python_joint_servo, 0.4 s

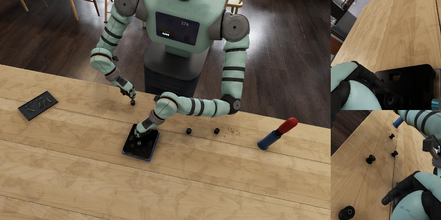R joints 28 27 -10 128 108 -125 17, 385 -125 850, 0 0 -100, 18 98 0, 21, tips 13 16 105, 12 63 106, 6 37 62. L joints 52 26 -43 102 58 -86 47, 523 5 806, 4 -1 -100, -76 65 -3, 16, tips 13 -20 104, 13 -59 105, 6 -37 58. Torso joints 191. Base. Camera 846 158 1554, -53 -12 -84, -32 94 7
right.servo_j([0.493, 0.478, -0.178, 2.233, 1.878, -2.189, 0.290])
right.gripper.move(0.021)
right.move_thumb(0.013, 0.016, 0.105)
right.move_index(0.012, 0.063, 0.106)
right.move_middle(0.006, 0.037, 0.062)
left.servo_j([0.907, 0.458, -0.747, 1.772, 1.010, -1.495, 0.815])
left.gripper.move(0.016)
left.move_thumb(0.013, -0.020, 0.104)
left.move_index(0.013, -0.059, 0.105)
left.move_middle(0.006, -0.037, 0.058)
torso.move(0.191)
base.move(0.000, 0.000, 0.000)

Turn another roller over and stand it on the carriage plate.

right.move_thumb(0.012, 0.016, 0.105)
right.move_middle(0.006, 0.036, 0.061)
left.servo_j([0.924, 0.462, -0.739, 1.787, 1.035, -1.526, 0.834])
left.gripper.move(0.017)
left.move_thumb(0.013, -0.019, 0.104)
left.move_index(0.013, -0.060, 0.105)
left.move_middle(0.006, -0.037, 0.062)
